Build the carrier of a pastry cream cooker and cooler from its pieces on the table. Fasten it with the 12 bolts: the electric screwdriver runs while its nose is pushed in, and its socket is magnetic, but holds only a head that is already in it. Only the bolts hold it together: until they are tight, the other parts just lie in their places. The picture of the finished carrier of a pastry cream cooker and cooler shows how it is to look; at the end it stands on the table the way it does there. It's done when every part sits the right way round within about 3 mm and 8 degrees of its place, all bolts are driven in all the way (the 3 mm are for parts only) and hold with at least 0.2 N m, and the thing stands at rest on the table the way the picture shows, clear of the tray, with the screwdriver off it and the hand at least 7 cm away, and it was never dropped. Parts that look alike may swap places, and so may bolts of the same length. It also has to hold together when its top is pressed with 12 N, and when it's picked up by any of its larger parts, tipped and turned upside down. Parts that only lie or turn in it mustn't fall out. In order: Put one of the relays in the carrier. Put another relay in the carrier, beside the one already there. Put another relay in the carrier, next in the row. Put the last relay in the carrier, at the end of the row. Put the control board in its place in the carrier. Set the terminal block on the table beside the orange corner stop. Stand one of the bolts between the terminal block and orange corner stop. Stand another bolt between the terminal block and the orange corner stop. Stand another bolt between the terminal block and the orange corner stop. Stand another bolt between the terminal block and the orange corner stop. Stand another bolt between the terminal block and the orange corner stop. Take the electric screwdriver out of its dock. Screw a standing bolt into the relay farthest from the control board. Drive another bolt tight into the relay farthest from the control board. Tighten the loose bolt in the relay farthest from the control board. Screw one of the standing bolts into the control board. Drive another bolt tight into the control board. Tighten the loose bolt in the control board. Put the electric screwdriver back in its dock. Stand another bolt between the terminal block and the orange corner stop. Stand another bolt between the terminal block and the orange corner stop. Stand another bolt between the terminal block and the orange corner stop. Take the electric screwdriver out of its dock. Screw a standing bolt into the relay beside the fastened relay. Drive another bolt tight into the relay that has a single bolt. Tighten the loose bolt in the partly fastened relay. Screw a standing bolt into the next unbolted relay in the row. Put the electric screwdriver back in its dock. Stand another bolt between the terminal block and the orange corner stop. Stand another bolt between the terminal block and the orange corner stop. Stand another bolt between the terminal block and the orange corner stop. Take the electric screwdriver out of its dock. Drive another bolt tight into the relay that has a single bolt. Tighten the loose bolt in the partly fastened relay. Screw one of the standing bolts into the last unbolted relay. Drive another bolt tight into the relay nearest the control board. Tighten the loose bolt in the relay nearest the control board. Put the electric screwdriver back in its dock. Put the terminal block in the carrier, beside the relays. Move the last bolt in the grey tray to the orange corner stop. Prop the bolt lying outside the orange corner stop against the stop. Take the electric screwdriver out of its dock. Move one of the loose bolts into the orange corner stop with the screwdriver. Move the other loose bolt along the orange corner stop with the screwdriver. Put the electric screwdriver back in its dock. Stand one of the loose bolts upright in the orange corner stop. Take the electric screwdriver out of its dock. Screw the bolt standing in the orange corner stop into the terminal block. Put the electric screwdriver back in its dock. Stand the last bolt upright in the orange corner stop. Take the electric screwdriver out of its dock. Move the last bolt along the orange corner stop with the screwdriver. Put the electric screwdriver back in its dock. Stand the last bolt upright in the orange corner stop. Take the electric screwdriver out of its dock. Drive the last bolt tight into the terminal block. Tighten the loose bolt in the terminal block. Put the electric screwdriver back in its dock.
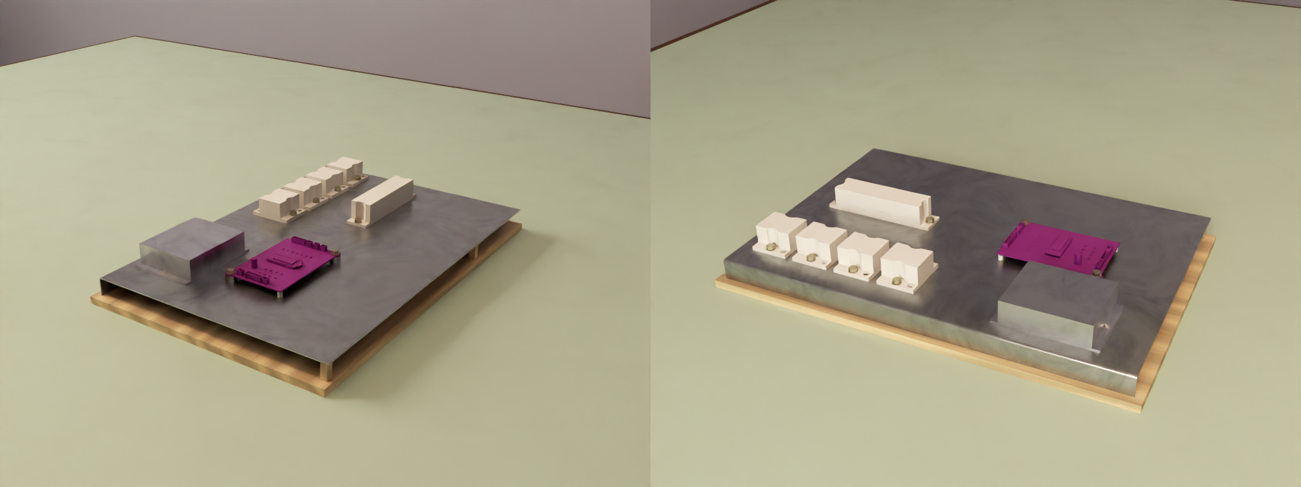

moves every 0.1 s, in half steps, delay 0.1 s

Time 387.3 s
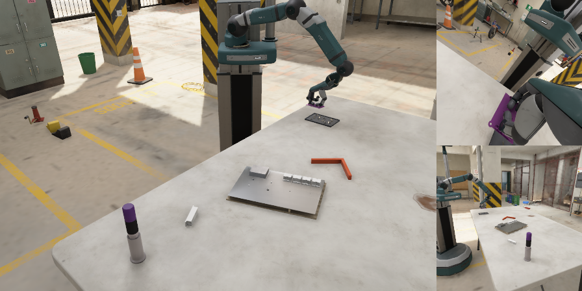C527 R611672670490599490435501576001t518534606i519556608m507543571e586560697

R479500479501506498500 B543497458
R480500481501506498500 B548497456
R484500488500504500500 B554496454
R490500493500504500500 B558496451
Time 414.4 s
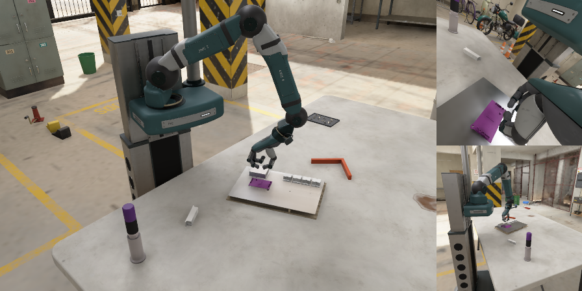C527 R534676542496599483406502534006t518532609i517562612m507543574e525545549

Rt501462516i498537514
Rt500463508i500533505
Rt498476501i501518499
Ri500509498
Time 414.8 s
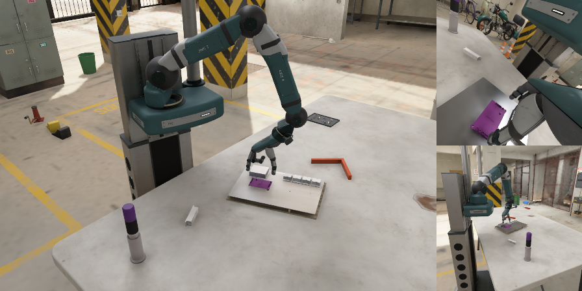C527 R534676542496599483406502534065t518492624i515602625m507543574e525545549

Rt498495499i500504499
hold
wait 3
R497498491497506503500t500504501i500496501
R493498479491520508500
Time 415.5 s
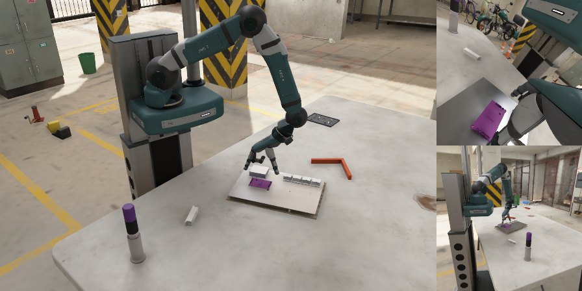C527 R534676542496599483406502534072t516488623i515606624m507543574e525545549

R488498465486532517500i500496501
R485498453480542522500t500505501i500495501
R484500446477546525500t500503500i500498500
R482502445477546528500i500499500
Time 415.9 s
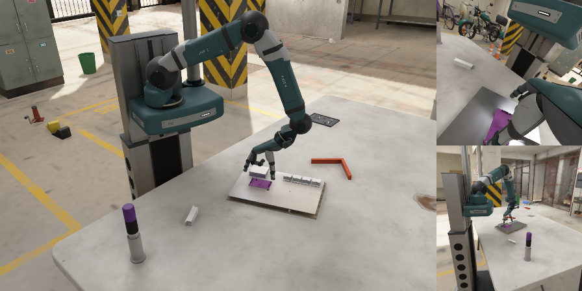C527 R531675533477594475418495558063t516493624i515599625m507543574e527552540

R479502445477546528500
R479502445476546529500
R481500446476544529500
R479500445477544531500
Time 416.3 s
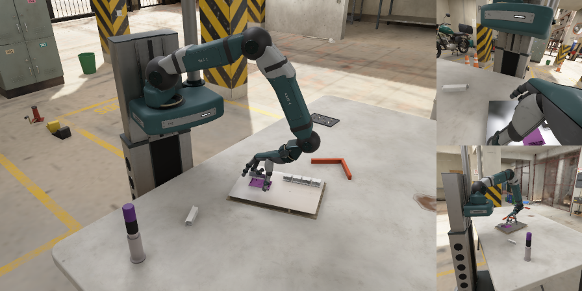C527 R525675520448581473445493583062t516495624i515600625m507543574e527562527

R481500446478540532500
R481502452480536531500
R483502460483530525500
R488500473488520520500
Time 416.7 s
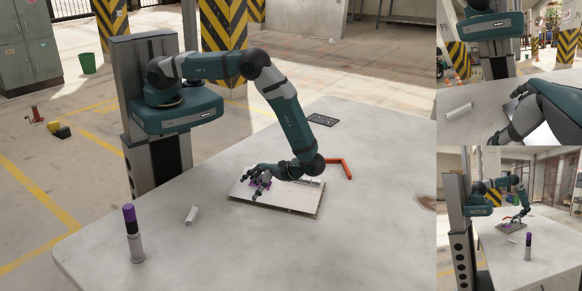C527 R520674509424562481473497596062t516495624i515600625m507543574e524573515

R493500484494512511500
hold
R500500500499500501500
hold
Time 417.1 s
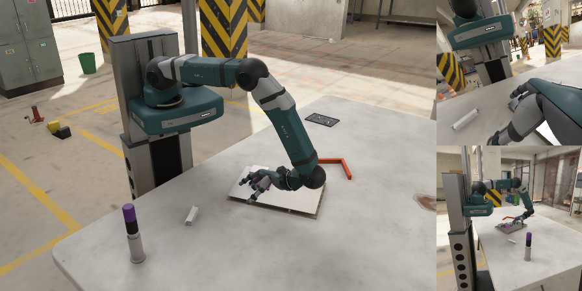C527 R518674505419556485481500598062t516495624i515600625m507543574e523576513

hold
hold
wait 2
R500500500500500500500 B494500497
R496500496500502500500 B480500491
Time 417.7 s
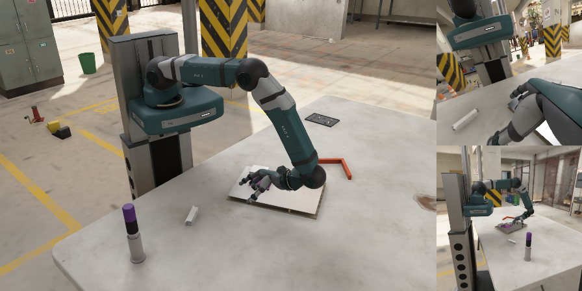C527 R518674506419556484481500598062t516495624i515600625m507543574e523576513

R490498493500504500500 B465500484
R484496493500506500500 B458501480
R489498492 B459501480
B469500486
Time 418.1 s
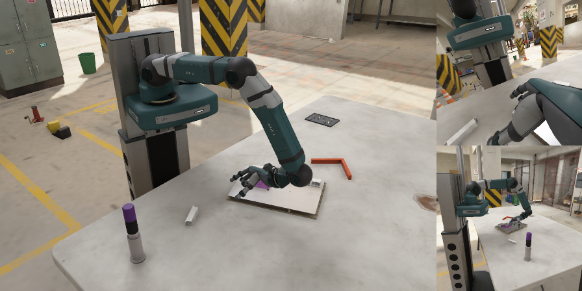C527 R507674513418556490488500599062t516495624i515600625m507543574e513576519

R507502504500498500500 B485500493
R510502507500496500500 B497500490
R503502497500500500500 B501500478
R486500485500506500500 B501500461
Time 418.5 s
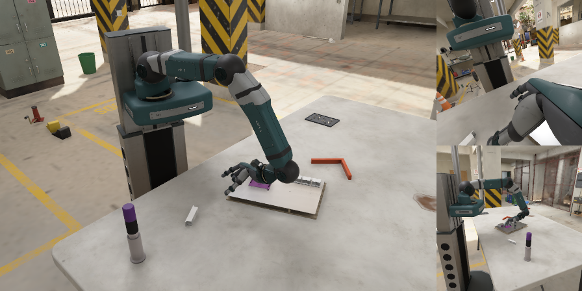C527 R502674518417556492490500600062t516495624i515600625m507543574e508576525

R472498477500512500500 B500500447
R467500474501512498500 B500500438
R472502480501510498500 B500500433
R481500488500508500500 B500500434
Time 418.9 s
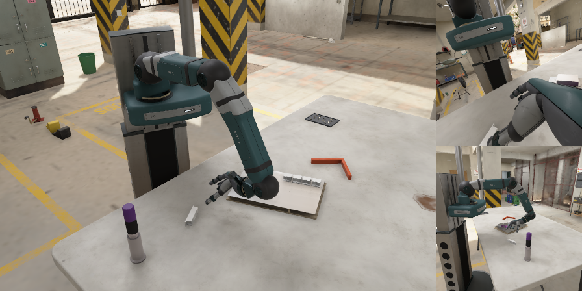C527 R483674503418556513516499599062t516495624i515600625m507543574e488576506

B500500440
R507500504500498500500 B500500450
R522500510500492500500 B500500465
R533500515500488500500 B500500482
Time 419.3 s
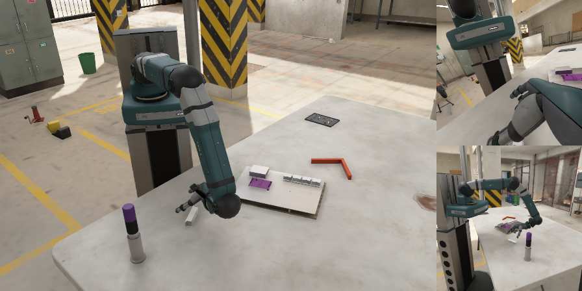C527 R467674496422556528533499594062t516495624i515600625m507543574e475576499

R540498518499486502500
R537500516499488502500
R526500512500492500500
R513500505500496500500
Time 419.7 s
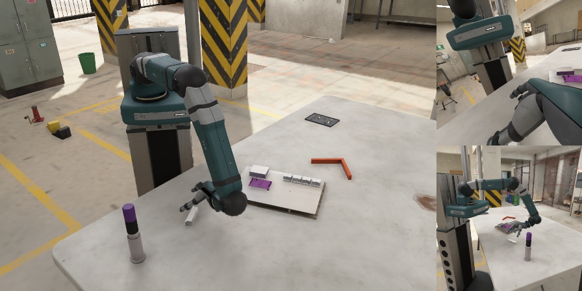C527 R472674498420555522527500596062t516495624i515600625m507543574e480576502

R504500501500498500500
hold
hold
hold
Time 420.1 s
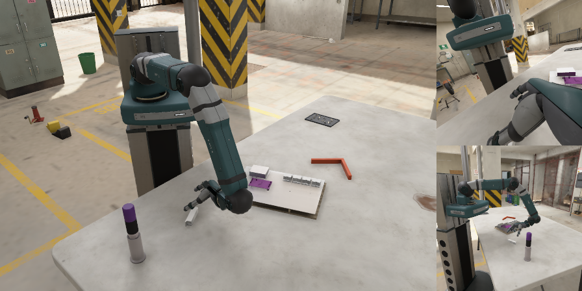C527 R474674499419556521524500597062t516495624i515600625m507543574e482576503

hold
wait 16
R500516500
R499540502
R499552502
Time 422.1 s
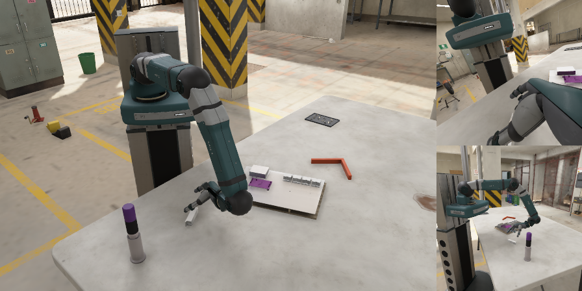C527 R474677498419556521524500597062t516495624i515600625m507543574e482578503

R500552500
R499546502
R499538502
R500530500
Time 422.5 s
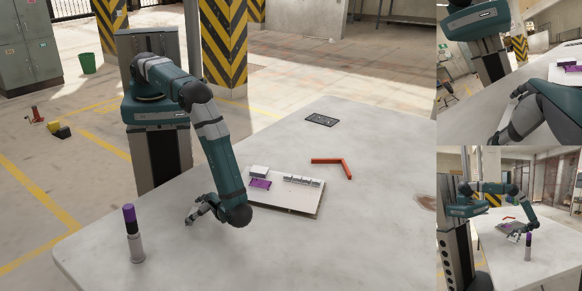C527 R474687499419555521524499597062t516495624i515600625m507543574e482588503

R500524500
R497514501
R500504500
hold
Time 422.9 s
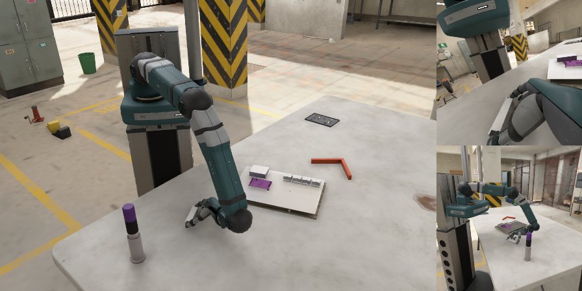C527 R474692499419555521524500597062t516495624i515600625m507543574e482593503

R500500500
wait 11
Rt500512500i500488500
Rt500513500i500487500
Rt499513500i500488500
Rt499500500i500500501
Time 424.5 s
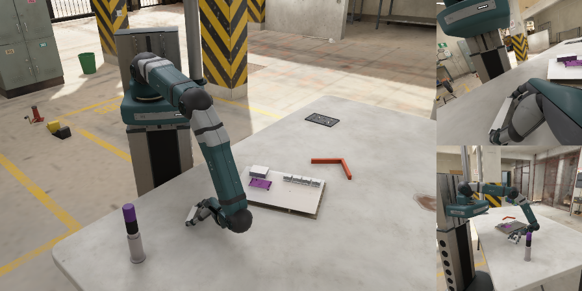C527 R474692499419556521524500597048t516503624i515590625m507543574e482593503

Rt500503501i500496501m500500499
Rt501506501i501493501m500500497
hold
Rt500508500i500493500m500500497
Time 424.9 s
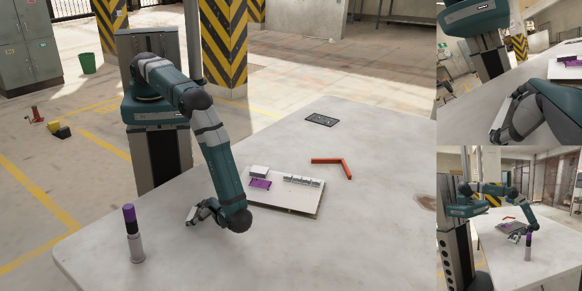C527 R474692499419556521524500597048t516504625i515589626m507543572e482593503

Rm500500497
Rm500500497
Rm500500497
Rt501507500m500500497
Rm500500497
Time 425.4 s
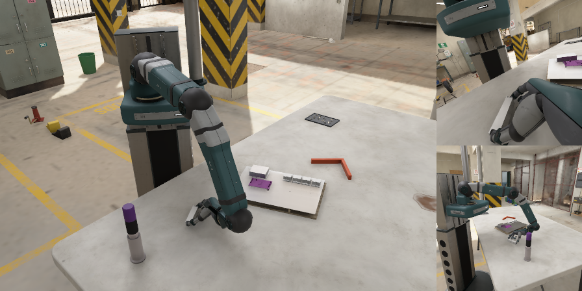C527 R474692499419556521524500597047t515504625i515589626m507543568e482593503

Rm500500497
Rm500500497
Rm500501498
hold
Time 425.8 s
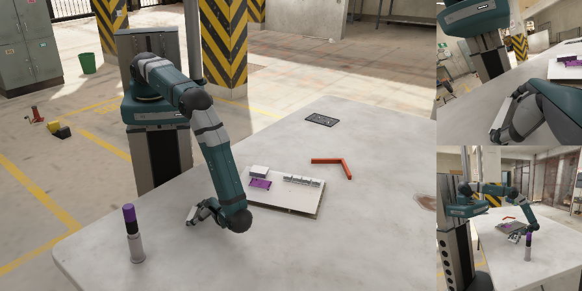C527 R474692499419556521524500597048t516504624i515589626m507545563e482593503

Rm500501499
Rm500501499
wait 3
R500498500
R500482500
R504462500496500500500
R524446498485500501500
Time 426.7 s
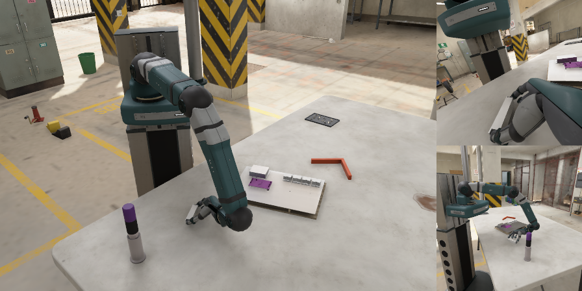C527 R474688499419556520524501597048t516504624i515589626m507545563e482589503

R547438494473498498500
R567438493463498497500
R579442493457500495500
R587450496456502492500
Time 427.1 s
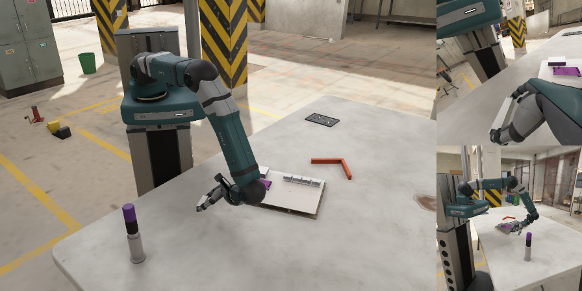C527 R488675497420560503523526594048t516504624i515589626m507545563e489569510

R591462502457502490500
R592474511460502487500
R591482519465500485500
R591490525470498484500
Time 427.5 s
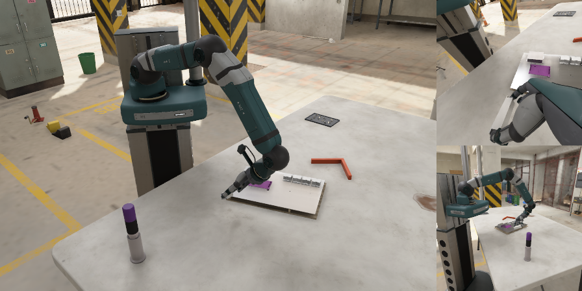C527 R509669499426565484527551582048t516504624i515589625m507545563e496557522

R592496528472498483500
R593498532474500479500
R587498535476500478500t500507500
R584500538478500479500
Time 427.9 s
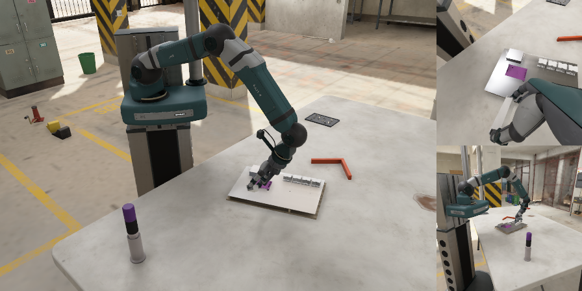C527 R528668505434570472534561572048t516504624i515589625m507545563e500554530

R583502542481502478500
R582500543483502477500
R581498545485502477500
R580498549486504475500
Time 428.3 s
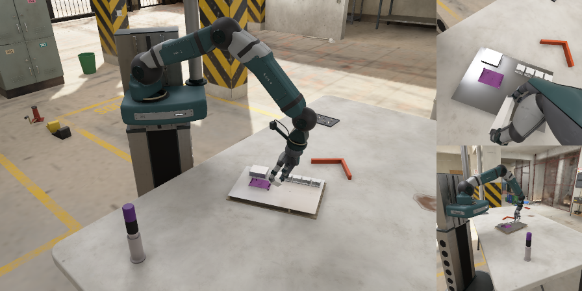C527 R549668516447575462546564561048t515505624i515589625m507545563e506551543

R580498553488504474500
R579498557489504472500
R578498559491504473500
R575498562493504474500
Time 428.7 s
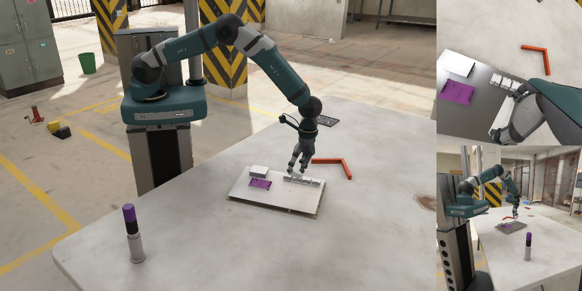C527 R567668529460581457560558555048t515505624i515589625m507545563e509550552

R574498564495504473500
R571500567497504473500
R570500571499502474500
R566500576499502474500
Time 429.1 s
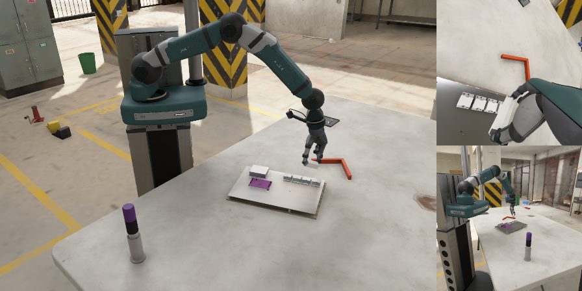C527 R582668541473586456571548551047t515505624i515589625m507545563e511551558

R562500579502504473500
R557502581503504474500
R555506582505502474500
R551508587505502474500
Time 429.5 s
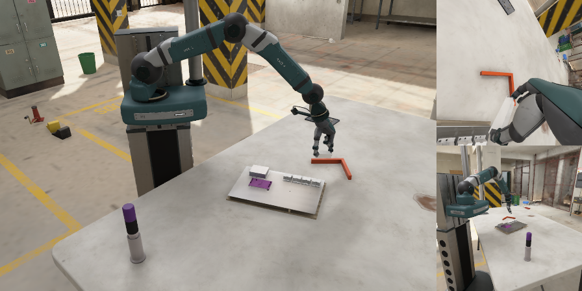C527 R596668558489590458580533550047t516505624i515589625m507545563e513553567

R546510590508502473500
R543512591510502474500
R541512590511502476500
R537514584510500478500
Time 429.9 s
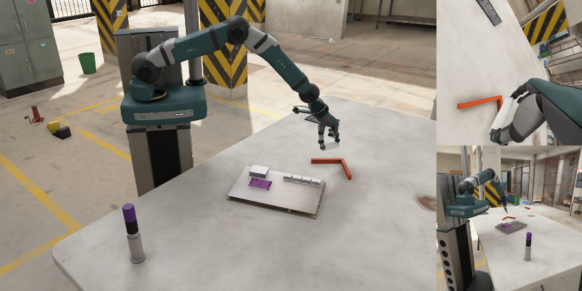C527 R607670577506593464585514550047t516505624i515589625m507545563e515557576

R531514576510500480500
R523510558508500484500
R516506542506500489500
R507504522504500495500
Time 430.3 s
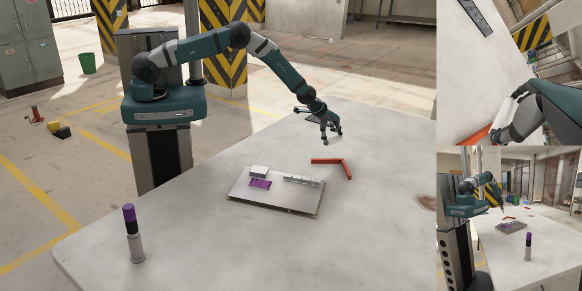C527 R614673593518594471586499551047t516505624i515589625m507545563e516563583

R501502509
hold
hold
hold
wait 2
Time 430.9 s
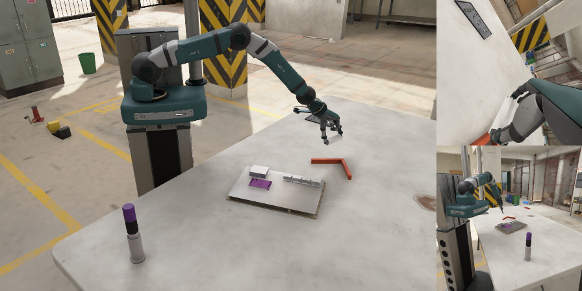C527 R614673594519594472586498551047t516505624i515589625m507545563e516564584

B499500499
R500500494 B493500494
R500500483500502500500 B484500486
R498500470500506500500 B473501477
R498498459500506500500 B463501469
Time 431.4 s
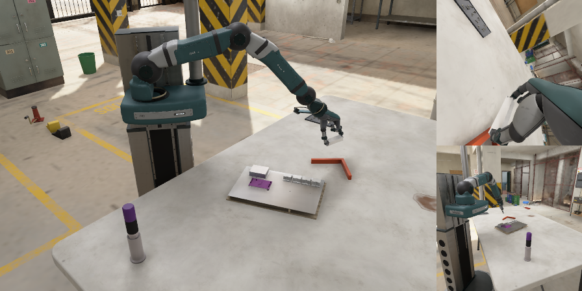C527 R614673592518594471587498549047t516505624i515589625m507545563e516564584

R496498454500508500500 B455501462
R495500461500506500500 B448502456
R493500459500506500500 B441503449
R490500465500506500500 B437503446
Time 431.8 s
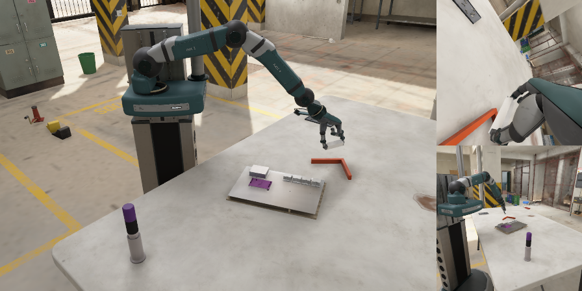C527 R611673582513594468594498533047t516505624i515589625m507545563e514563590

R491500474 B434503445
R495500481498502500500 B432504443
R497498490500502500500 B433504443
Rt499507500 B435503446
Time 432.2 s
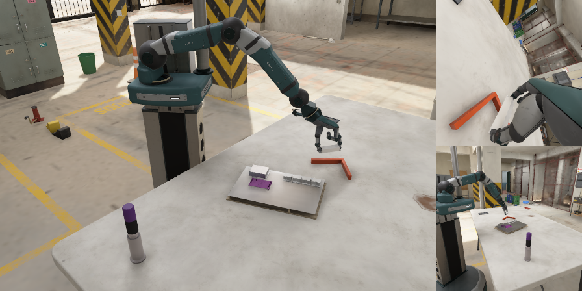C527 R604673574506594466599498511047t516505624i515589625m507545563e512562606

R502500504500500500500 B439503450
R506500510500498500500 B444503452
R509500513500496500500 B451502458
R514500521500496500500t501506501 B458502466
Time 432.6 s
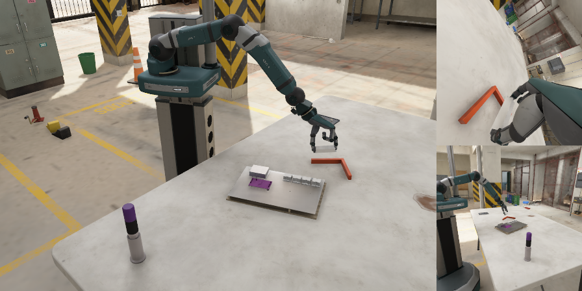C527 R600673575501594466600498498047t515505624i515589625m507545563e513562616

R520500528500494500500 B467501473
R521500531500494500500 B477501482
R523500536500492500500t500509500i501492500 B487501490
R523500536500492500500
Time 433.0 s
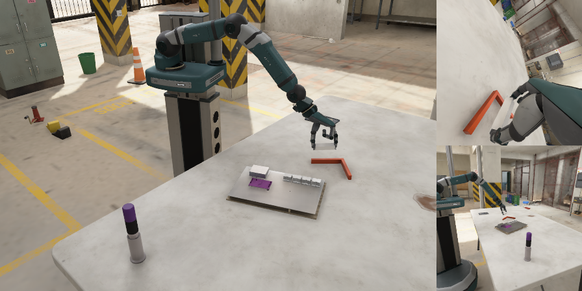C527 R603673582500594465600498494048t515504625i515589625m507545563e517563629

R521500533500494498500
R515500524
R507498513500498500500
R504498507
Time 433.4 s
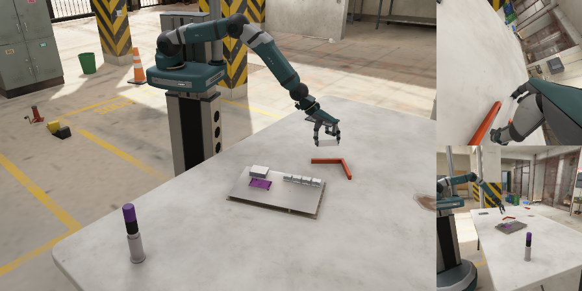C527 R607673588502594465600497497047t515505625i515589625m507545563e518564631

Rt501508500
R500500502
hold
hold
